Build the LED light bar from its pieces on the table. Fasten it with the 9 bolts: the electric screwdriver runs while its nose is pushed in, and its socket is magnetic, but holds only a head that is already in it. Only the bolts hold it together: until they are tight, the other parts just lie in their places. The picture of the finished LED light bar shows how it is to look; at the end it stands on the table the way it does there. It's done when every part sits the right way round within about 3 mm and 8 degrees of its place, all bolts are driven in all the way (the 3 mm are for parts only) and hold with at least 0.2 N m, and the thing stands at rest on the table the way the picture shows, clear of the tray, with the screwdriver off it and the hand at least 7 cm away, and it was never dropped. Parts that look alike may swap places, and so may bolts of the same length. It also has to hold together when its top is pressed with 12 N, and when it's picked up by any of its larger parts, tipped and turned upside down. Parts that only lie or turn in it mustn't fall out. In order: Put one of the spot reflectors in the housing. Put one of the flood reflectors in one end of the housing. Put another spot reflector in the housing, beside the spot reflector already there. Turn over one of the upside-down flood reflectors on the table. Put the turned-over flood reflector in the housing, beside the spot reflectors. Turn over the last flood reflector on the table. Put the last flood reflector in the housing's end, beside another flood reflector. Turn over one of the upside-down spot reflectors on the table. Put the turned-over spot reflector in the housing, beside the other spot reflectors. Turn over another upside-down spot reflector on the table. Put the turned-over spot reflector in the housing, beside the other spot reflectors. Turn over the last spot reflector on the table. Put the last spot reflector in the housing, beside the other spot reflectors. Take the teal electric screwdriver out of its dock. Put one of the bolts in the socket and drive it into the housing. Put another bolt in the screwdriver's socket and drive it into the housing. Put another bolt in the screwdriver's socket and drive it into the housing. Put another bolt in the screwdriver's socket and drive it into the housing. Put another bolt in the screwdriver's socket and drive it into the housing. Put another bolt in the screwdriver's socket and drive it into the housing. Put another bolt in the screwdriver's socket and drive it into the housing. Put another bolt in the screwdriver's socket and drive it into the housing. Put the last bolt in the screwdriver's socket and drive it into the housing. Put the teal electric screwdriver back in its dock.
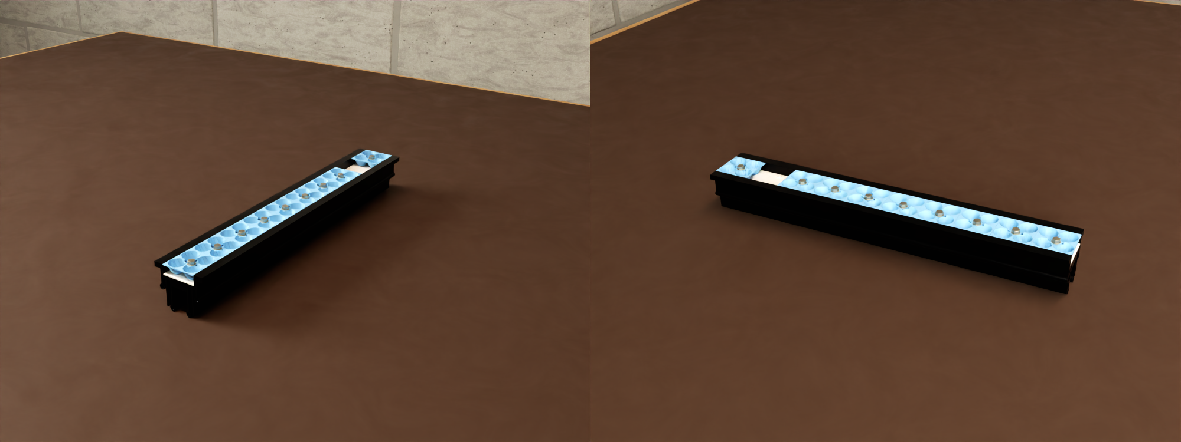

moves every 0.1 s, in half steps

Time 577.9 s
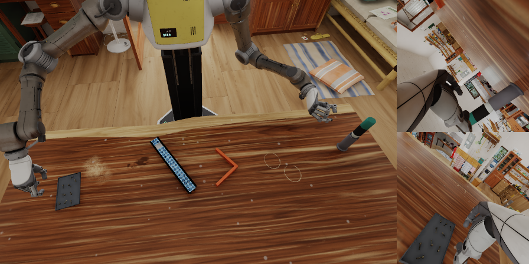C556 R345695319501600499520499402023t515523622i517579623m507547580r489544571e335629429 L646682389579500439561499579024t515477622i517421624m507453580r489456571e566683507

hold
hold
hold
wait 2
Li500499501m500500501
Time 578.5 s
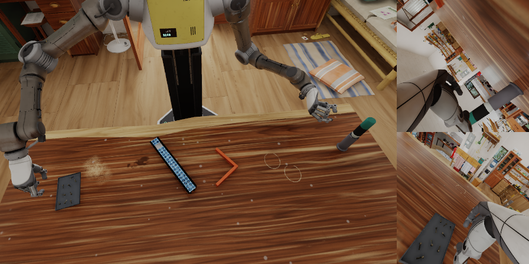C556 R345695319501600499520499402023t515523622i517579623m507547580r489544571e335629429 L646682388580500439561499580024t515477622i517421624m507453580r489456571e565683507

Lt499505506i500492507m499500511r500501504
Lt496516511i502480511m499491531r499500524
Lt495527511i505474510m499462549r498474553
Lt495527505i506479505m501439543r498444555
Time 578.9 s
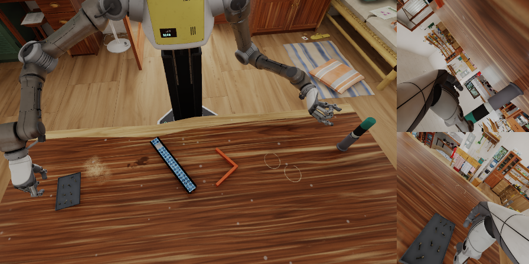C556 R345695319501600499520499402023t515523622i517579623m507547580r489544571e335629429 L646682388580500439561499580066t511497635i521396636m506434623r488448612e565683507

Li503490501m501445523r500432534
Li503494499m500471506r501458509
Lm500488499r501482499
Lm500495500r501493499
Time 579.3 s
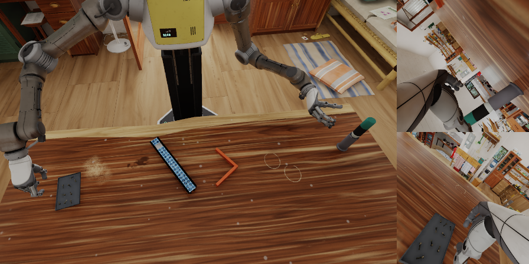C556 R345695319501600499520499402023t515523622i517579623m507547580r489544571e335629429 L646682388580500439561499580104t509510633i524388635m506389636r488392632e565683507

Lt500501500
Lm500499500
hold
Lr500499500
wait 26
Lt500498501i500501501m500502500r500502500
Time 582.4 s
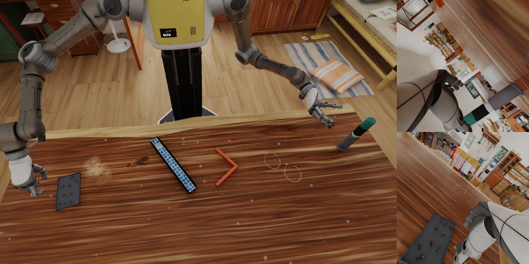C556 R345695319501600499520499402023t515523622i517579623m507547580r489544571e335629429 L646682388580500439561499580104t509510633i524388635m506387635r489387632e565683507

L509500495
L519502488t500497501m500501500r500501500
L536504474t501496500i500503500m500503500r500503500e530498468
L551506461t501496500i500505500m500505500r500504500
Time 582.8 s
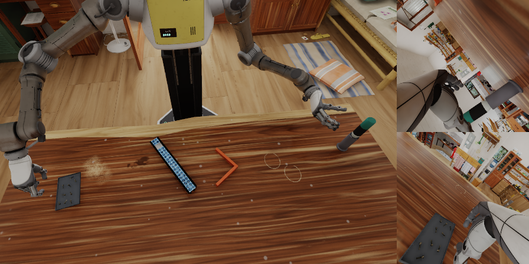C556 R345695319501600499520499402023t515523622i517579623m507547580r489544571e335629429 L651683384580500439561499580099t509506634i524391635m506390635r489390632e569682504

L565508452t501497500i500506500r500504500
L570508449t501496500i500506500m500505500r500504500
L563506453t501495500i500506500m500505500r500504500
L554502460m500505500r500504500
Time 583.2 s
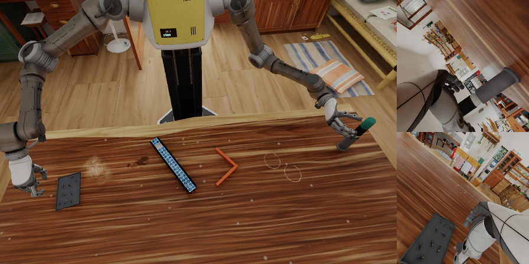C556 R345695319500600499520499402023t515523622i517579623m507547580r489544571e335629429 L664685373579499439561499579086t510500634i524399635m506397635r489395631e582679493

L546500467t500499500i500501500m500501500r500505500
L542498472t500495501i500504501m500502500r500505500
L538500473t500494501i500505501m500502500
L540498473t500495500
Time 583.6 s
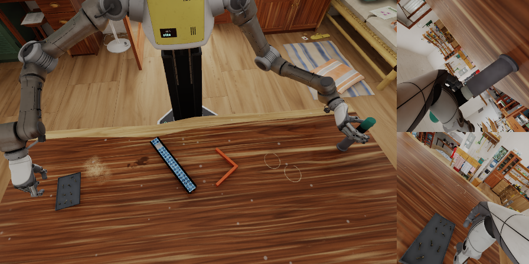C556 R345695319500600499520499402023t515523622i517579623m507547580r489544571e335629429 L673685367579499439561499579078t511495635i524403636m506399635r489400631e589676484

L538498473t500497500
L535498476t499498500m500501500
L526500481t500503499i501497499m500501500
L515500489
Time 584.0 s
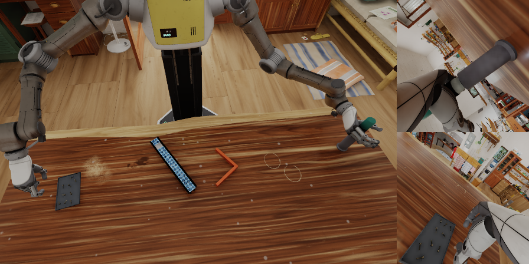C556 R345695319500600499520499402023t515523622i517579623m507547580r489544571e335629429 L679685362579500439561499579077t511495634i525403636m506400635r489400631e593673475

L508498498
L503498501t500501500i500499500
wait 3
L501498502
hold
Lt500498500i500507500m500502500
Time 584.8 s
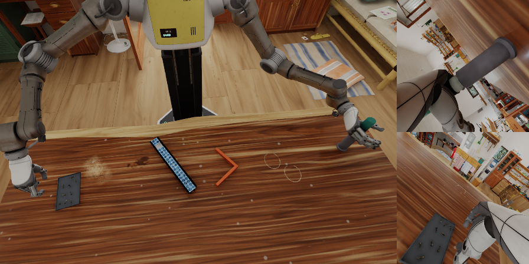C556 R345695319500600499520499402023t515523622i517579623m507547580r489544571e335629430 L680685361579500439561499579079t511497634i525401635m506401635r489400631e593672474

Lt503483500i499531492m500517497r499509499
Lt507459494i497554463m499544477r499539488
Lt510448486i497544443m499551451r500556462
Lt510452481i498520444m500536441r501548440
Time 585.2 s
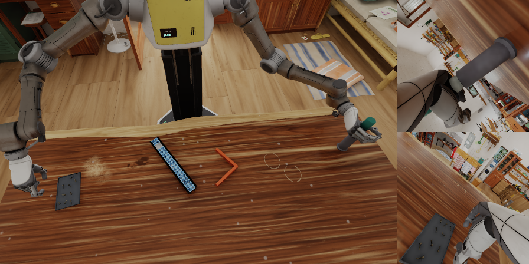C556 R345695319500600499520499402023t515523622i517579623m507547580r489544571e335629430 L680685361579500439561499579014t515470632i523447614m505433623r488426626e593672474

Lt507469482i500500469m501513457r502522449
Lt504484489i500499489
Lt502492492i500498490m500499489r500499489
Lt502492494i500497490m500497489r500498489
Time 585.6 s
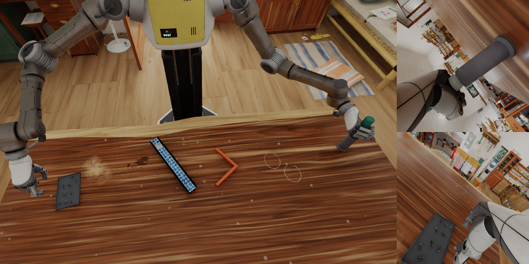C556 R345695319500600499520499402023t515523622i517579623m507547580r489544571e335629430 L681685361579500439561499579000t522437617i522458579m506459578r490462574e594672474

Lt502491492i500497489m500496490r500498488
Lt501493496i501496488m500495489r500497488
Li501495487m500495488r500496487
L495494504i501494486m500494488r500495486
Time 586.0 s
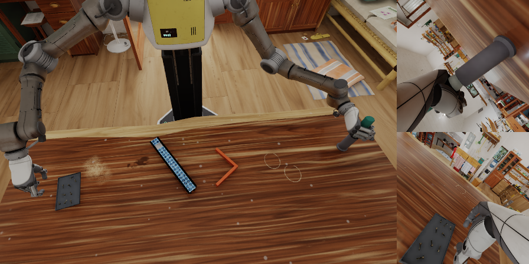C556 R345695319500600499520499402023t515523622i517579623m507547580r489544571e335629430 L681685361579500439561499579000t523436615i522459578m506460577r490463572e594672473

L494486502i500494486m500494487
L494466502m500493487r499494486
L497446503i500493486m500492486r499493486
L499434503r499493485
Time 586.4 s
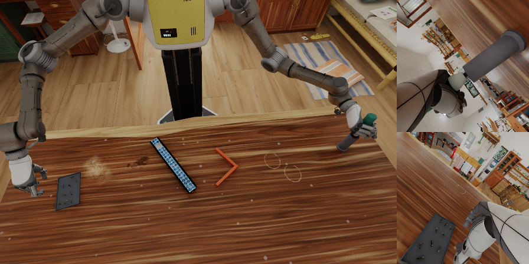C556 R345695319500600499520499402023t515523622i517579623m507547580r489544571e335629430 L680679361579500439561499579000t522436615i522459576m506461575r490464570e595671476

L501430502i500494486m500491486
L500430500i500494485
L501428502e510492497
L500432500r500493485
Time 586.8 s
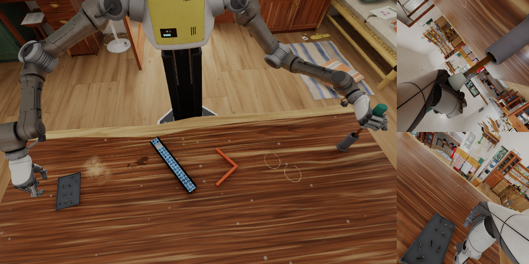C556 R345695319500600499520499402023t515523622i517579623m507547580r489544571e335629430 L680665361579500439561499579000t522437616i522460576m506461574r490464569e599668479

L500436500i500493485
L501450502
L499466503m499490487
L499482503i500493485
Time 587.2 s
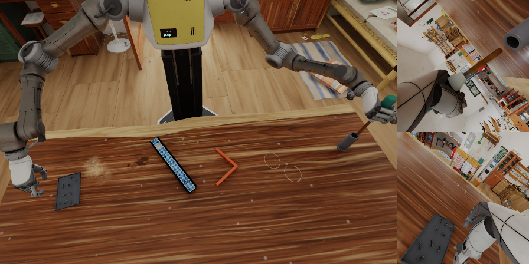C556 R345695319500600499520499402023t515523622i517579623m507547580r489544571e335629430 L680655361579500439561499579000t522437616i522460575m506461574r490464569e600667478

hold
hold
L499496503
hold
hold
Lm500490488
hold
Li499493484
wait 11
Li500493484m500490489
hold
hold
hold
Lr499493485
hold
hold
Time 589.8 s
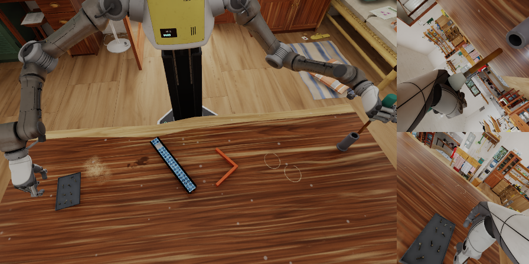C556 R345695319500600499520499402023t515523622i517579623m507547580r489544571e335629430 L680654361580499439561499580000t522437616i521461575m506461574r490465568e600667478

hold
hold
hold
Lm500489489
hold
hold
Lr500492486
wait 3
B500498500
B501490500
B502477500
R494502502500500500500 Lm499489489 B504463500
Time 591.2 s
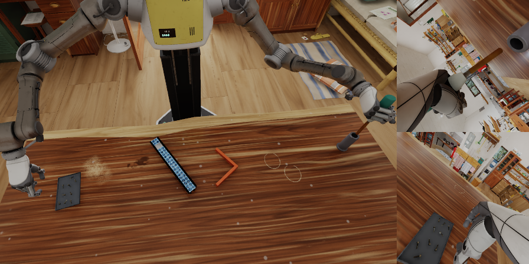C556 R342694318500600499520499402023t515523622i517579623m507547580r489544571e330629429 L677655361580500439561500580000t522437616i521461575m506461574r490465568e596667477

B505451501
B506443501
B506439501
B506439500
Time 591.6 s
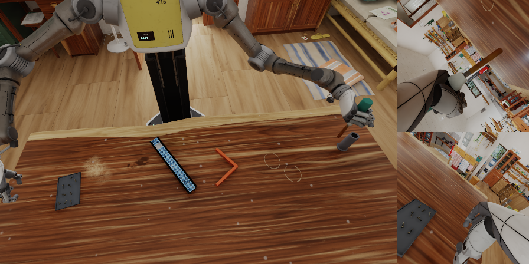C556 R318695313500600499520499402023t515523622i517579623m507547580r489544571e308629424 L653654356580499439561499580000t522437616i521461575m506461574r490465568e573667472

B506443500
B505450500
B504461501
Lr499492486 B503475500
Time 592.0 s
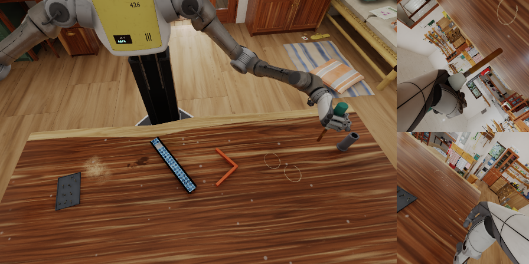C556 R297696308500600500520499402023t515523622i517579623m507547580r489544571e287629419 L632653352580499440560499580000t522437616i521461575m506461574r490465568e553667468

hold
hold
hold
R501498502 Lm500490489
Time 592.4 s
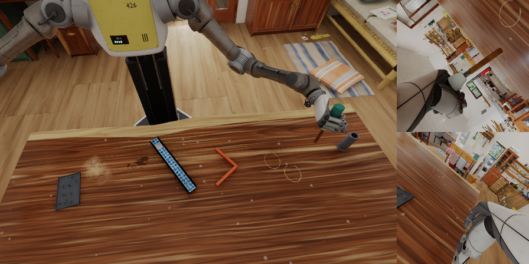C556 R296694308500600499520499402023t515523622i517579623m507547580r489544571e285629419 L631654351580500440560499580000t522437616i521461575m506461574r490465568e550667467

hold
hold
hold
hold
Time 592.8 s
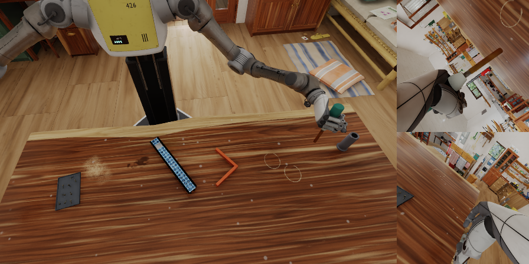C556 R295695308500600499520499402023t515523622i517579623m507547580r489544571e285629419 L630654351580499440560499580000t522437616i521461575m506461574r490465568e550667467

hold
hold
hold
hold
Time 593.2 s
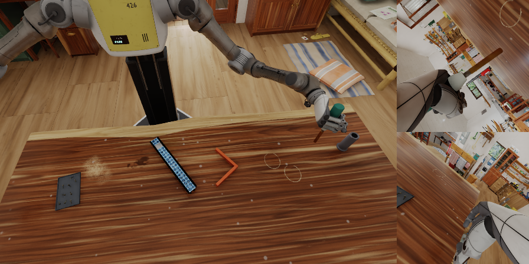C556 R296695308500600499520499402023t515523622i517579623m507547580r489544571e285629419 L631654351580499440560499580000t522437616i521461575m506461574r490465568e550667467

Lr500492487
hold
hold
hold
hold
hold
hold
hold
hold
Lm500490489r500492486
hold
hold
hold
hold
hold
hold
Lr499492486
hold
hold
hold
hold
hold
hold
hold
hold
hold
hold
hold
hold
hold
Lr500492486
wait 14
Lr499492486
hold
hold
Rt500501500
R507500502t500502500i500498500
R518504505500502500500t500504499i500497499m500500497r500500498
R540514508501506497500i500496499r500500497
